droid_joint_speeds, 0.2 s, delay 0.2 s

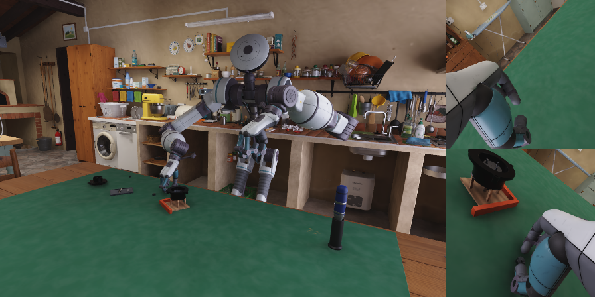R joints 50 51 -52 116 21 -68 57, 636 -219 4, 0 -1 -100, 100 0 0, 11, tips 24 36 134, 26 80 135, 9 54 91. L joints 85 52 -48 91 70 -71 4, 830 329 304, 0 0 -100, -91 42 0, 11, tips 24 -35 133, 26 -81 135, 8 -54 93. Torso joints 480. Base. Camera 1669 665 531, -86 -46 -21, -48 88 2

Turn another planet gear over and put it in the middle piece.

[0.04, 0.03, 0.04, 0.08, 0.07, -0.08, -0.02, 0.91, 0.000, 0.000, 0.000, 0.000, 0.000, 0.000, 0.000, 0.000, 0.000, 0.00, 0.00, 0.00, 0.00, 0.00, 0.00, 0.00, 0.90, 0.000, 0.000, 0.000, 0.000, 0.000, 0.000, 0.000, 0.000, 0.000, 0.000, 0.000, 0.000, 0.00]
